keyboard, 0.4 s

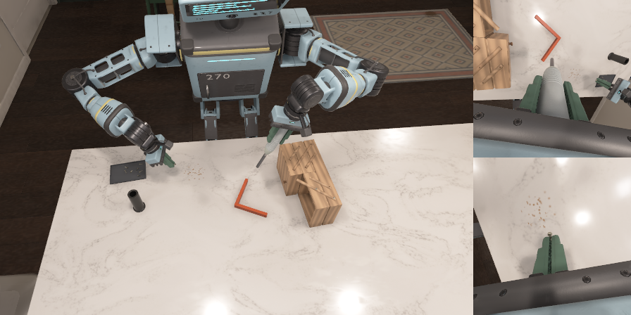R -265 1061 761, 39 92 3, -5 5 -100, 2. L 121 834 695, -34 94 -4, -94 -34 -8, 32. Base. Camera 1166, -1 80 60, 100 1 0

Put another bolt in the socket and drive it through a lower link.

R> d86 r26 s4 k2 q5 l10 x2 L> a74 f9 w41 k1 j8 x31
